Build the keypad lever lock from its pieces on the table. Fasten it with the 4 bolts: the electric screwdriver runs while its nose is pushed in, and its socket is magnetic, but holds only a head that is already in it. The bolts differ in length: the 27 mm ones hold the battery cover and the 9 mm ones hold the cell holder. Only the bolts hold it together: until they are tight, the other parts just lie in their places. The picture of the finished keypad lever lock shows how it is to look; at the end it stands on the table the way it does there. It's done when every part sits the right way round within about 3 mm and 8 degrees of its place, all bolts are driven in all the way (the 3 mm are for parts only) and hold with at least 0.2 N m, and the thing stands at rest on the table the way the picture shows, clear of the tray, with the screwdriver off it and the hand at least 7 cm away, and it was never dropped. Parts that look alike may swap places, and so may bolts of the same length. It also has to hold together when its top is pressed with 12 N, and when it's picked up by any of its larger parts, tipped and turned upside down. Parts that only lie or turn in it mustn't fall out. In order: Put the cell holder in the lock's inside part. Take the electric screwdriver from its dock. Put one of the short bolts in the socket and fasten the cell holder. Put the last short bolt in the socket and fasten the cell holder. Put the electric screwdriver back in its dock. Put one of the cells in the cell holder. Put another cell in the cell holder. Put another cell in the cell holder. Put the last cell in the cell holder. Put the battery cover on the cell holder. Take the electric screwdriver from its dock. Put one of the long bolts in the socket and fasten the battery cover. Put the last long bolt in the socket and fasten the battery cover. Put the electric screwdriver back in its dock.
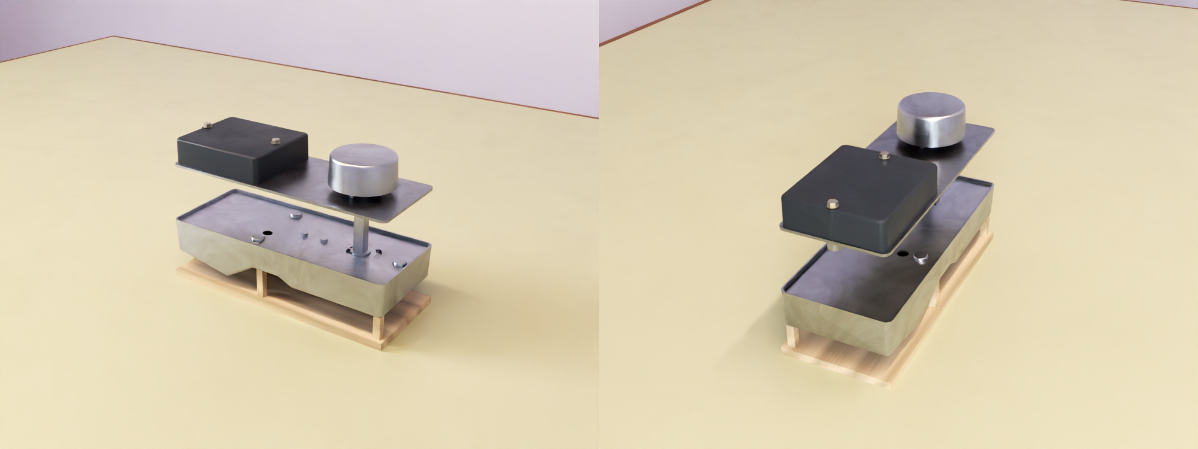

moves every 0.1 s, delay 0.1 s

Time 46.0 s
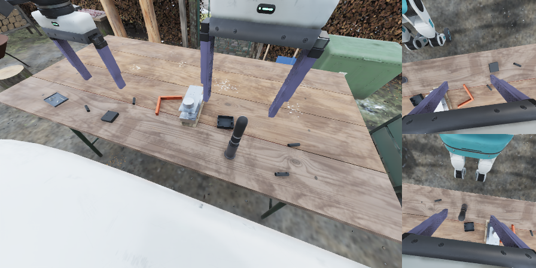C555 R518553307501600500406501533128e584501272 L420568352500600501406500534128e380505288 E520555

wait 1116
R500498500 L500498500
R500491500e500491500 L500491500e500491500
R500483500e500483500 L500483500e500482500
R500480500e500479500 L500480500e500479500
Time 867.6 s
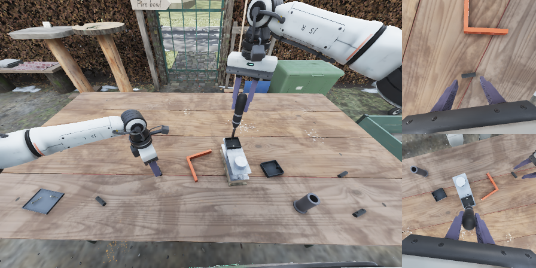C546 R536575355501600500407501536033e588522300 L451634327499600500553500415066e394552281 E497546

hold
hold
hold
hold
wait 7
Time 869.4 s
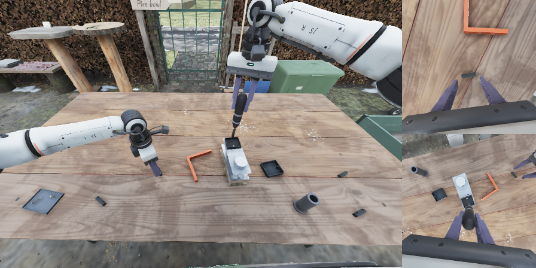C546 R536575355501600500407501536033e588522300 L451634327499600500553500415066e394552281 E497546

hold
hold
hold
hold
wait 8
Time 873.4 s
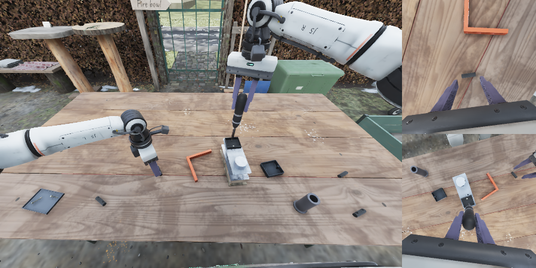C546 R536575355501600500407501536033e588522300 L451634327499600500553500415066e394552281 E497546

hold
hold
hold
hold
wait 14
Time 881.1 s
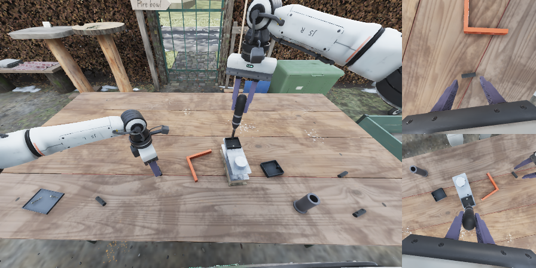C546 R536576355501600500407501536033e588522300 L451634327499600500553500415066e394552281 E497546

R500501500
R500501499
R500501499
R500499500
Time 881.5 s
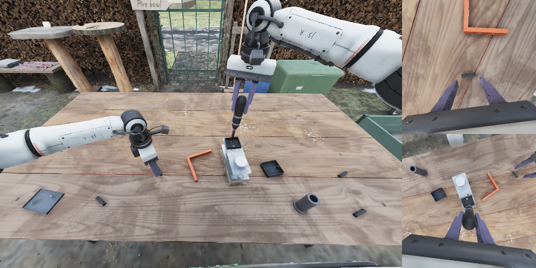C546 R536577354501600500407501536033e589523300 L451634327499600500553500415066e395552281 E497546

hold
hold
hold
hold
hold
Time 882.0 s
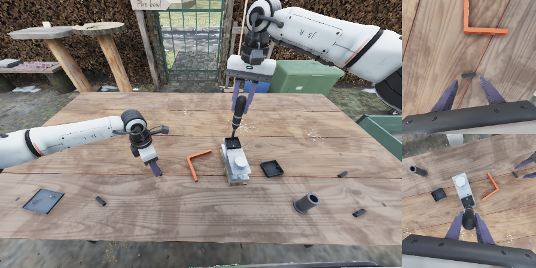C546 R536577355501600500407501536033e589523300 L451634327499600500553500415066e394552281 E497546

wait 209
R500500500
hold
hold
R499500499
R500500499
R501499499
R502499500
R501499501
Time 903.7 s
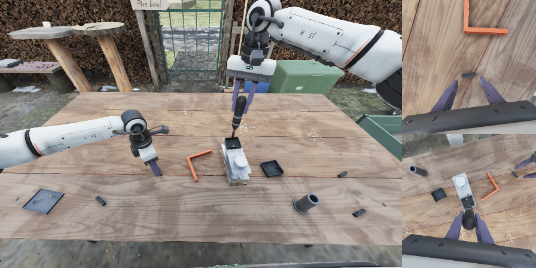C546 R536577354501600500407501536033e589523300 L451634327499600500553500415066e395552281 E497546

R499500502
R498499501
R498499499
R499499498
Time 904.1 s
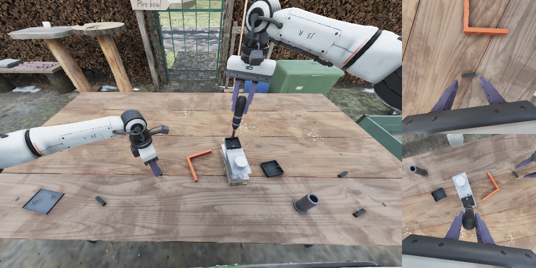C546 R536577355501600500407501536033e588523300 L451634327499600500553500415066e394552281 E497546

R501499498
R501499499
R500500501
hold
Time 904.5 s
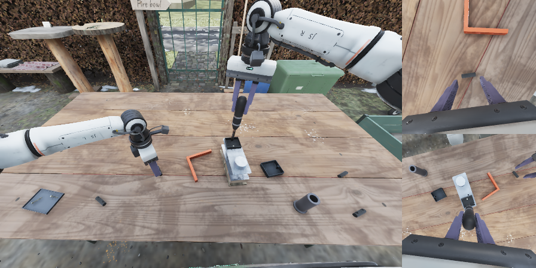C546 R536577355501600500407501536033e589523300 L451634327499600500553500415066e394552281 E497546

hold
R499499499
R500500499
hold
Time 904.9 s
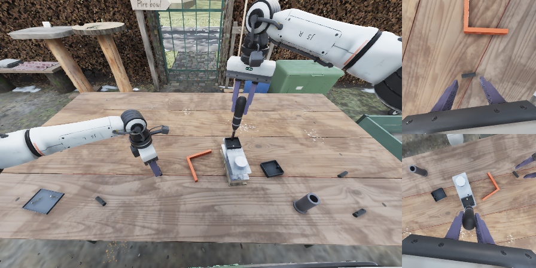C546 R536578354501600500407501536033e589523300 L451634327499600500553500415066e395552281 E497546

R500499500
hold
hold
hold
Re499513503
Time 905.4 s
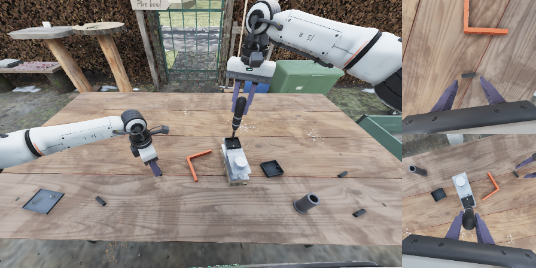C546 R536578355501600500407501536033e589523300 L451634327499600500553500415066e394552281 E497546

hold
hold
hold
hold
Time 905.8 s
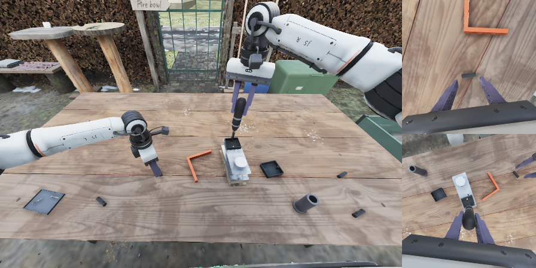C546 R536579354501600500407501536033e589528301 L451635327499600500553500415066e395552281 E497546

hold
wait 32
R500500500
R500503500
R500505500
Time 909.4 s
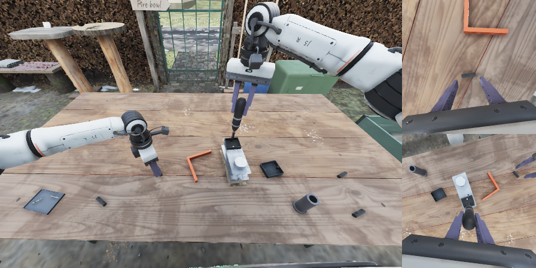C546 R536579355501600500407501536033e589528301 L451635327499600500553500415066e395552281 E497546

R499506500
R499506500
hold
hold
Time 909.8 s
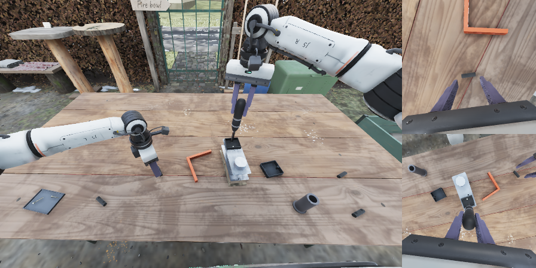C546 R536580355501600500407501536033e589528301 L451635327499600500553500415066e395552281 E497546

R500505500
hold
hold
R500506500
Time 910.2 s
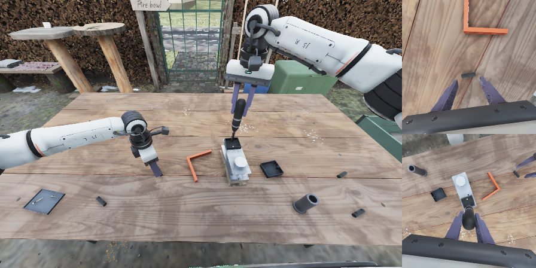C546 R536580355501600500407501536033e589528301 L451635327499600500553500415066e395552282 E497546

hold
hold
hold
hold
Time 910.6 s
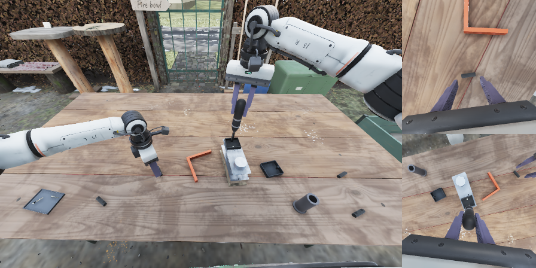C546 R536580355501600500407501536033e589528301 L451635327499600500553500415066e395552282 E497546

hold
R499506500
hold
hold
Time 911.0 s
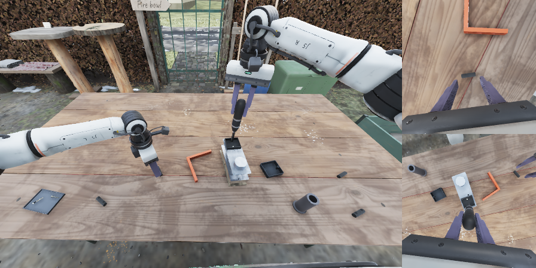C546 R536580355502600500407501536033e589528301 L451635327499600500553500415066e395552282 E497546

hold
R500506500
hold
hold
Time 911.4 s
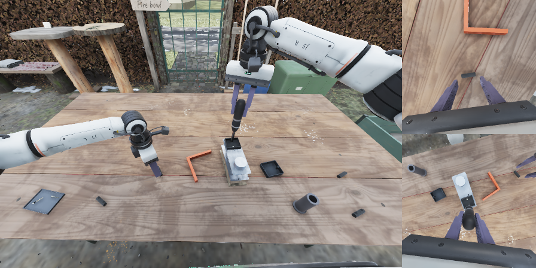C546 R536580355501600500407501536033e589528301 L451635327499600500553500415066e395552282 E497546

hold
hold
hold
R500506500
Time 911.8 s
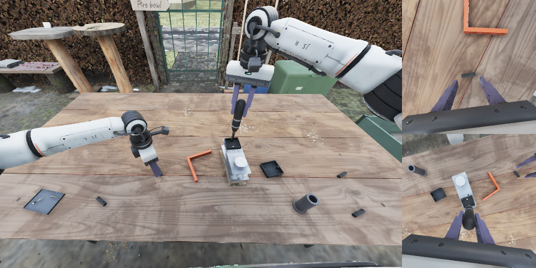C546 R536580355501600500407501536033e589528301 L451635327499600500553500415066e395552282 E497546

hold
hold
R499506500
hold
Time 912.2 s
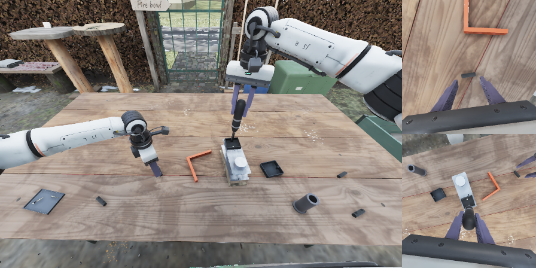C546 R536581355501600500407501536033e589528301 L451635327499600500553500415066e395552282 E497546

hold
R500506500
hold
hold
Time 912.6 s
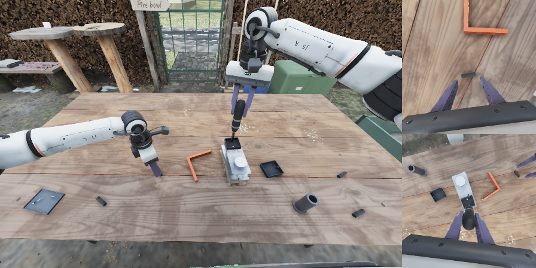C546 R536581355501600500407501536033e589529301 L451635327499600500553500415066e395552282 E497546

hold
hold
hold
hold
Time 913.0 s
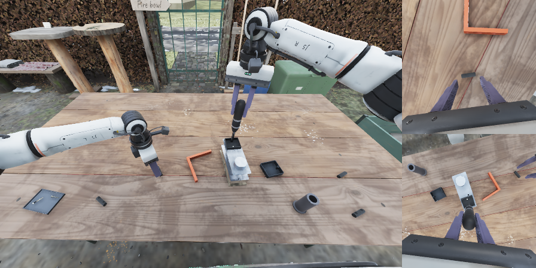C546 R536581355501600500407501536033e589529301 L451635327499600500553500415066e395552282 E497546

hold
Re500512501
hold
hold
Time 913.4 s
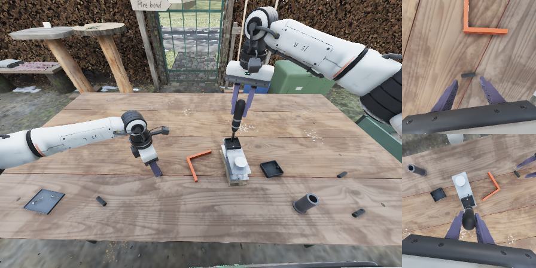C546 R536581355501600500407501536033e589531301 L451635327499600500553500415066e395552282 E497546

hold
hold
hold
hold
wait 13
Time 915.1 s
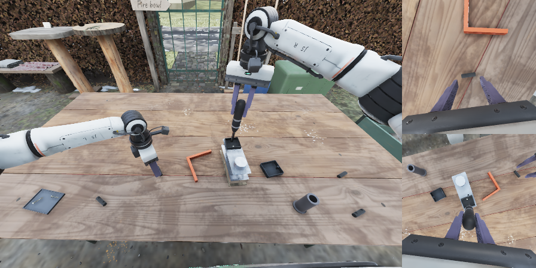C546 R536581355501600500407501536033e589531301 L451635327499600500553500415066e395552282 E497546

hold
hold
hold
hold
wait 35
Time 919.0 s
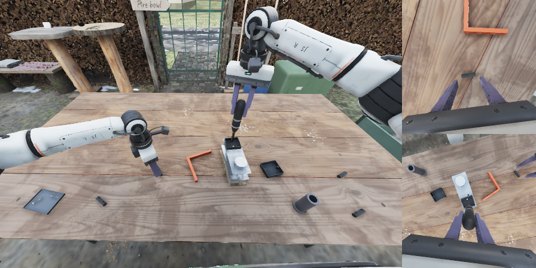C546 R536581355501600500407501536033e589531301 L451635327499600500553500415066e395552282 E497546

hold
hold
hold
hold
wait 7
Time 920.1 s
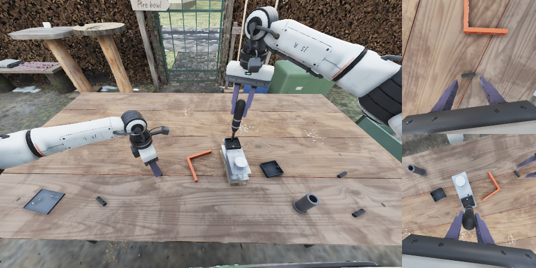C546 R536581355501600500407501536033e589531301 L451635327499600500553500415066e395552282 E497546

hold
hold
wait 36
R499504500
R500502500
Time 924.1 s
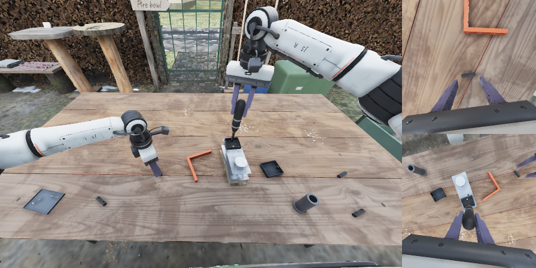C546 R536581355501600500407501536033e588531301 L451635327499600500553500415066e395552282 E497546

R500500500
R500497500
R499494500
R499488500
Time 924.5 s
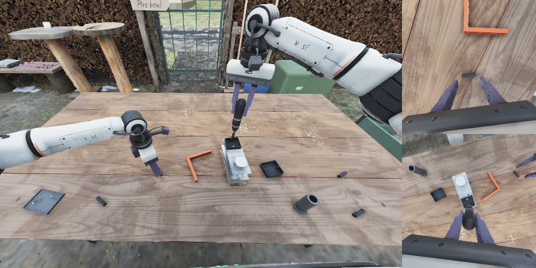C546 R536579355501600500407501536033e588530301 L451635327499600499553500415066e395552281 E497546

R500482499500501501500e499488499
R505480495500504500500e505483496
R510479491500508500500e511480492
R517479483500513500500e521479487
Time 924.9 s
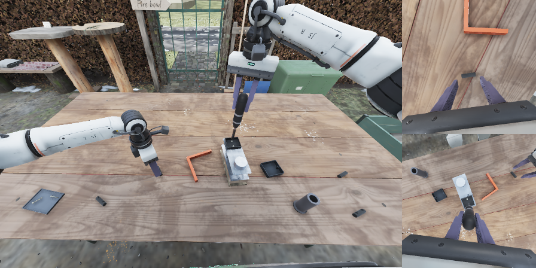C546 R538571353501600500409501542033e590523299 L451635327499600500553500415066e395552281 E497546

R523481475500519500500e530479481
R528485469500525500500
R531491466499529500500
R533494465499531500500e537498473
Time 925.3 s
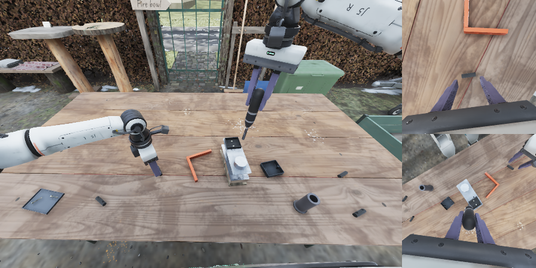C546 R550564340501600500431500572033e606517290 L451634327499600500553500415066e395552281 E497546

R533496464499533500500
R532498465499534500500
R532499466499535500500
R533500467499535500500
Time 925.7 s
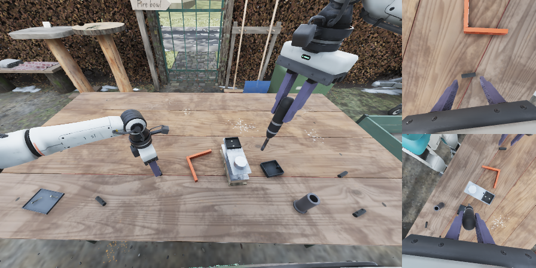C546 R564563327500600500469500595033e621518276 L451634327499600500553500415066e394552281 E497546

R534501468499534500500
R533502468499534500500
R530504467500534500500
R531505465499533500500
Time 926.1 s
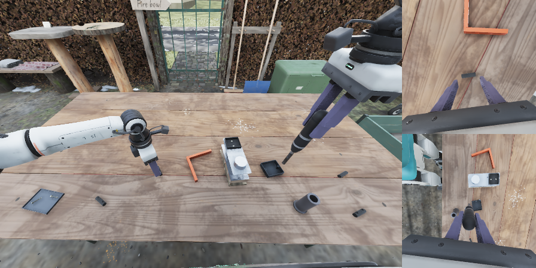C546 R581565311499600500528500596033e632523260 L451634327499600499553500415066e394552281 E497546

R532506465499531500500
R531509467499527500500
R529513469499522500500
R522516477499516500500
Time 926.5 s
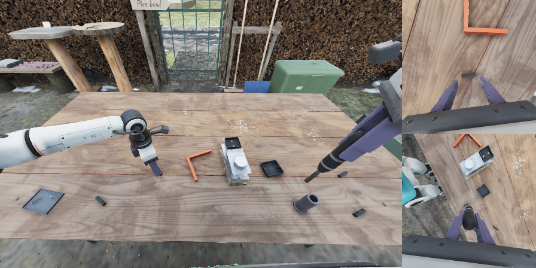C546 R595570296499600500565501576033e639532241 L451634327499600500553500415066e394552281 E497546

R515517486500511499500
R508515494500506499500
R503511498
R501507500
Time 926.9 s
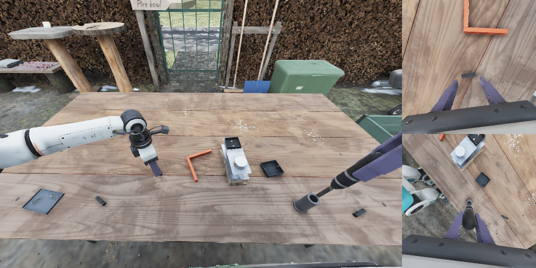C546 R600577292499600500573501569033e640536233 L451634327499600500553500415066e394552281 E497546

R500503500
R500501500
hold
hold
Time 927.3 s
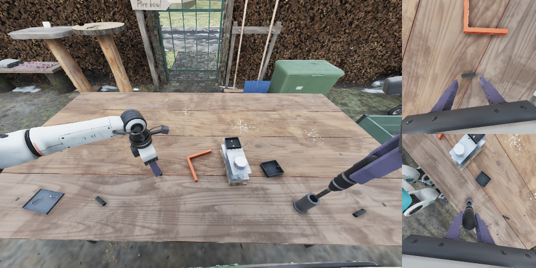C546 R600578292499600500573501569033e640536233 L451634327499600500553500415066e394552281 E497546

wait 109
R500501500
R499507501
R498513501
R498520500
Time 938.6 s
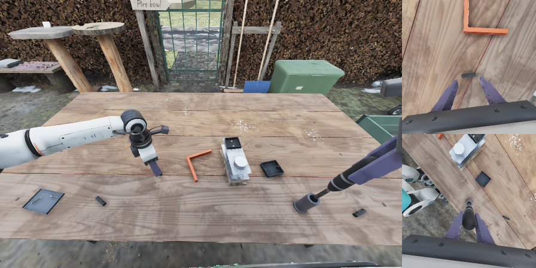C546 R600580292499600500573501569033e640536232 L451634327499600500553500415066e394552281 E497546

R499526500
R499528500
R499527499
R500522499
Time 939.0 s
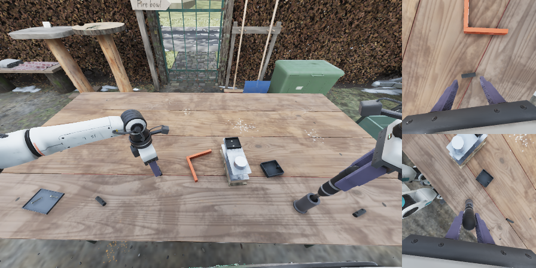C546 R599593292499600500572501569033e640537229 L451634327499600500553500415066e394552281 E497546

R501515499
R501510499
R501508499
R500507500
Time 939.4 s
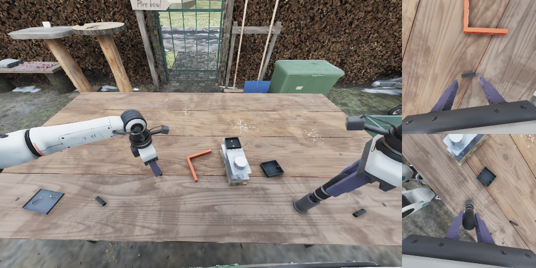C546 R600600292499600500572501569033e640538228 L451634327499600500553500415066e394552281 E497546

R500505500
R501503500
R501501500
hold
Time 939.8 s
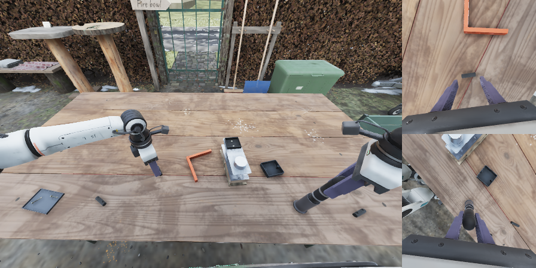C546 R600602292499600500572501569033e640538228 L451634327499600500553500415066e394552281 E497546

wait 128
R500500500500500500537
hold
hold
hold
